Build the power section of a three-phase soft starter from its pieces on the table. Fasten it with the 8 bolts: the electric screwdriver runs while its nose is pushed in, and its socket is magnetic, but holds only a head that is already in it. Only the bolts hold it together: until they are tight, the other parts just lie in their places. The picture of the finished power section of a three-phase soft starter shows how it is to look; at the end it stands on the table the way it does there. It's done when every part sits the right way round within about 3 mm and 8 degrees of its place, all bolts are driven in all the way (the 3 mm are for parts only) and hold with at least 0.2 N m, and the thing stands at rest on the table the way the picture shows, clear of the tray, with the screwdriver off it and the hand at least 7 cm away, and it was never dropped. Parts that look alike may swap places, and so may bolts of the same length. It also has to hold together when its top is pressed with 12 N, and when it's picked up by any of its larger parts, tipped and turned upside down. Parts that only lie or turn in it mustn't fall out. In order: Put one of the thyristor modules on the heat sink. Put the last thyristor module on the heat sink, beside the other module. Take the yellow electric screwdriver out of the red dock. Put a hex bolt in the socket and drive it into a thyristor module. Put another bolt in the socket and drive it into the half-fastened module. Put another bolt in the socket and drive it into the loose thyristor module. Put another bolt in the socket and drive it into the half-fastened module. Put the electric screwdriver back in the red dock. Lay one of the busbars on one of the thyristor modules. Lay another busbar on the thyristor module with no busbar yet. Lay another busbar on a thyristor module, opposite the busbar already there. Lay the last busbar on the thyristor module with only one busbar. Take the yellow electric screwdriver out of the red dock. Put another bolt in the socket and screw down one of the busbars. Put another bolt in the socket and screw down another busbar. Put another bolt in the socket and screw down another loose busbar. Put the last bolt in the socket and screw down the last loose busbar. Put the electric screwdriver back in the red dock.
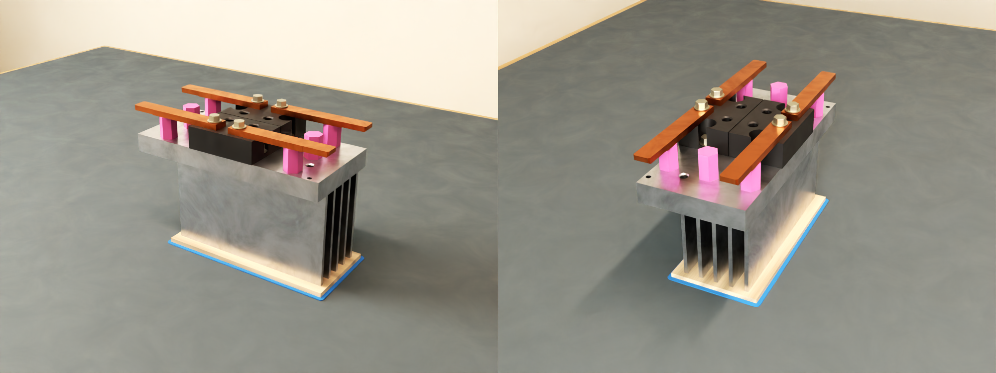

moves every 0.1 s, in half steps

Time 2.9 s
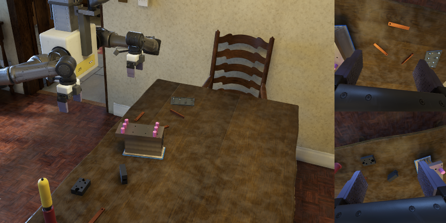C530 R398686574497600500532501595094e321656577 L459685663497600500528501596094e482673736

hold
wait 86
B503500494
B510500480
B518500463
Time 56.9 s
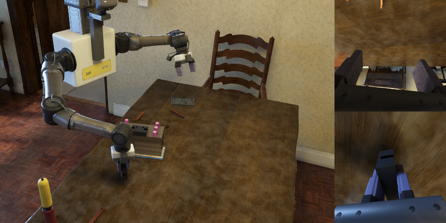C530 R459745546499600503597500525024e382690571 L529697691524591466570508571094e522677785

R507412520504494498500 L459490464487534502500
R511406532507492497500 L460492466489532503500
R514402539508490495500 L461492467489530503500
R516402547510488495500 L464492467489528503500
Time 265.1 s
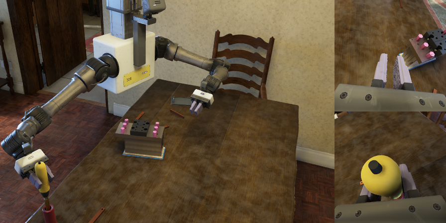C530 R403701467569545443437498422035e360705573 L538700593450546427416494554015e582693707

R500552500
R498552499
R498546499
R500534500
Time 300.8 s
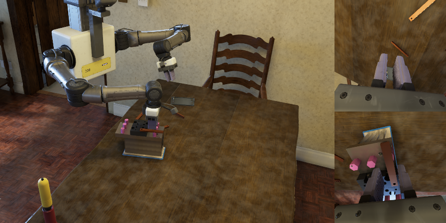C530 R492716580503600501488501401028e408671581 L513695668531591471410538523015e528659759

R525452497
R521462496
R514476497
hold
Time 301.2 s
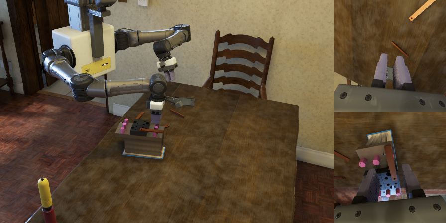C530 R496707580503600501488501401044e413667584 L513695668531591471410538523015e528659759

hold
hold
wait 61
L500500500500500500540
L507508504502492501540
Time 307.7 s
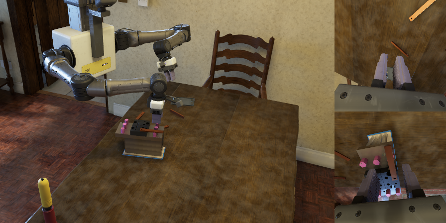C530 R497706580503600500488501401044e413667584 L513695668531591471410538523015e528659759

L514518508504484505540
L522528513505476508540
L527534516507470509540
L527534516507468509540
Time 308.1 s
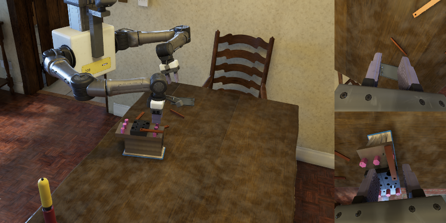C530 R497706580503600500488501401044e413667584 L518700670531593479406533510037e528662760

L526534515506468510540
L525530513504470509534
L525530513504472509500
L524532514504472509500
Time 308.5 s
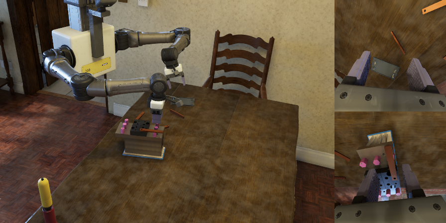C530 R497706580503600500488501401044e413667584 L523706673528595487404527493069e528665760

L526532515503470511500
L526534515503470511500
L527534514503470511500
L525532513501470510500
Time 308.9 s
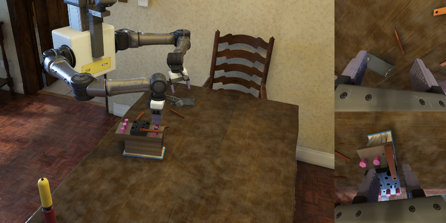C530 R497706580503600500488501401044e413667584 L529714677522597495406520473080e528669761

L523530512501470510500
L523530512499472509500
L523532512498472511500
L525530513498472511500
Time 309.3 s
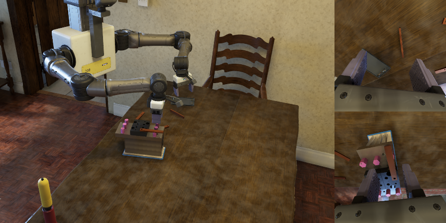C530 R497706580503600500488501401044e413667584 L535721680515599499413513452080e528672763

L526532511498470511500e499508506
L526534511498468511500
L527536514497468512500
L524546514496470511500
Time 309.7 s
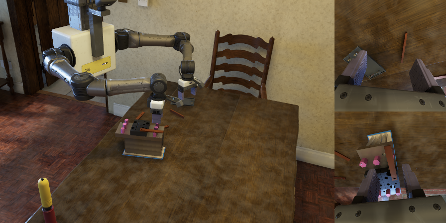C530 R497706579503600500488501401044e413666584 L540727683508600501424506436080e528675764

L522554511495472509500
L513554505498482503500
L506544501
L500524500500500500500
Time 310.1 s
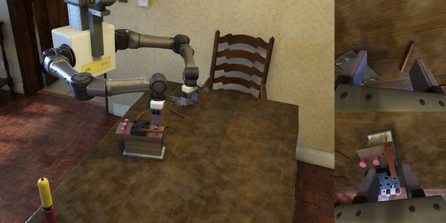C530 R497706580503600500488501401044e413666584 L544739686503600499435501424080e527679765

hold
hold
hold
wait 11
L500500500500500500460
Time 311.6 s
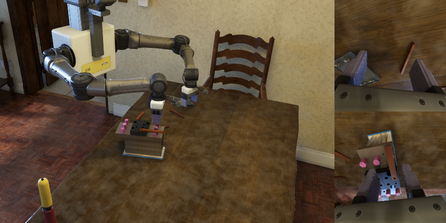C530 R497706580503600500488501401044e413666584 L543740686502600499435501424080e527680765

L493506496500500500460
L478516489500500500460
L464526483500500500460
L454534479500500500460
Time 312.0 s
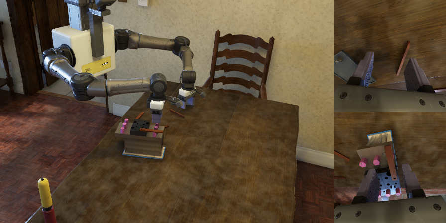C530 R497706580503600500488501401044e413666584 L538744683502600499435501424054e527681764

L452538478500500500468
L454540479
L468542488
L485544494
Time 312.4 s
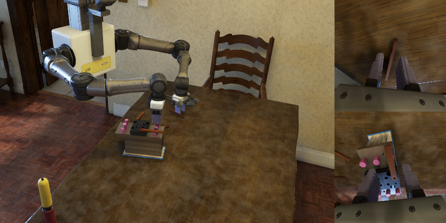C530 R497706579503600500488501401044e413666584 L530752680503600499435501424027e527686759

L497540498
L500530500
L500518500
hold
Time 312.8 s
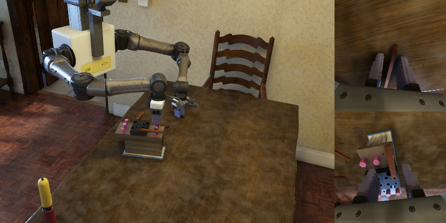C530 R497706580503600500488501401044e413666584 L530758680502600499435501424027e526689758

hold
L500498500500500500473
hold
hold
hold
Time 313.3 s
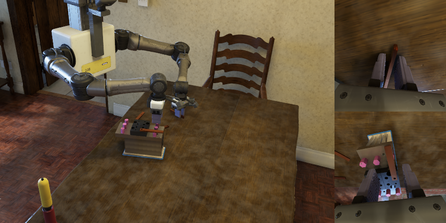C530 R497706580503600500488501401044e413666584 L530757680502600499435501424020e526689758

hold
hold
hold
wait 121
R499498502501500498496
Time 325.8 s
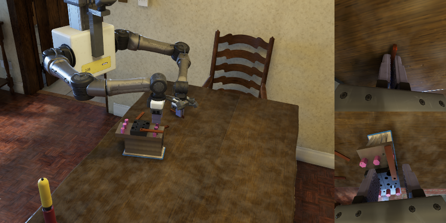C530 R497706580503600500488501401044e413666584 L530757680502600499435501424005e526689758

R499494513507502497500 L500486500
R498488527514504492500 L501468498
R499482541519504488506 L501446498
R497478547523506486500 L498436499497500501500
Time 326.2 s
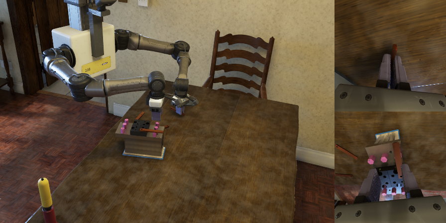C530 R497704585508599508486509401040e411667583 L530752680502600499435501424005e527687759

R497476552523506486500 L492436490493498503500e505468508
R496476554524508484500 L485442479491496504500
R496476554525508485500 L478446466485496505500
R495476551525506485500 L474450459481496508500
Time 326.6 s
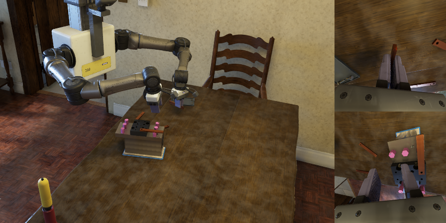C530 R496699595520595524483527405040e406670580 L528739676501600492436494423005e527682760

R497476552525506485500 L471454459480494507500
R497474552524506484500 L471454459480494507500
R497474552524506484500 L473456460480496507500
R497474552525506485500 L474456461481496508500
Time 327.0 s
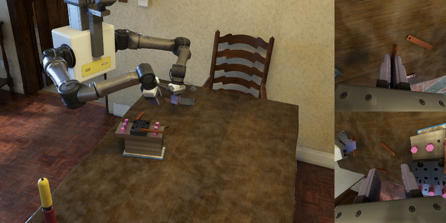C530 R495693606531587538483545412040e402674578 L522730668496598478440480423005e528680758

R497474552525506485500 L476456462481494508500
R497474552524506484500 L475456460480494507500
R497474552524508484500 L474454459480494507500
R497474552525506485500 L472454458480494507500
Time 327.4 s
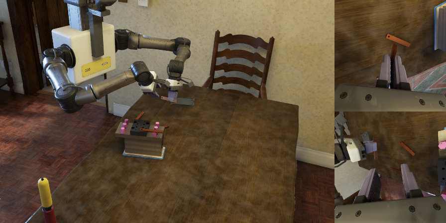C530 R495688617543575550485561422040e398678576 L516721660493593465444467424005e528680756

R497476545522506487500 L472452458480494507500
R497480536518504490500 L473452460480496507500
R498488522511502493500 L473454460480496507500e501490482
R499496509 L475456460481494508500
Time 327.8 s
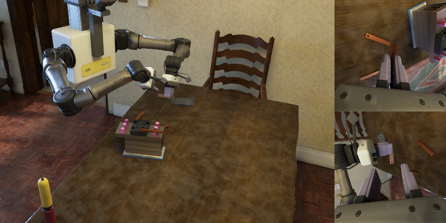C530 R494684625550565558488571431040e397682576 L511712651490587452449454428005e528679753

L477456461483494506500
L474454461480494507500
L473452460480494507500
L471450459479494508500
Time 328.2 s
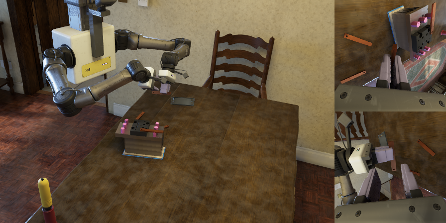C530 R494684625550564558488572431040e397682576 L505703643489579440454442432005e528678748

L474454461480496507500
L481466470484496504500
L489482484
hold
